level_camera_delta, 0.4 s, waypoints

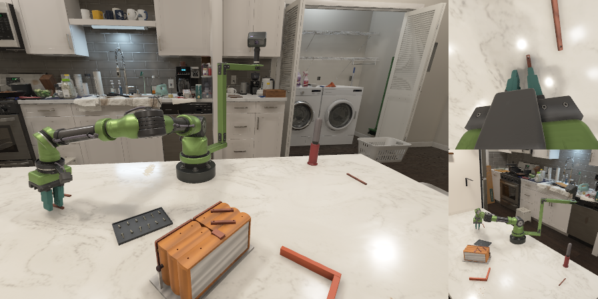R -543 392 596, -18 98 -1, 35 7 93, 20. Camera 417, 0 33 94, 100 0 0

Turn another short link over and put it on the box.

R502506507500500500500
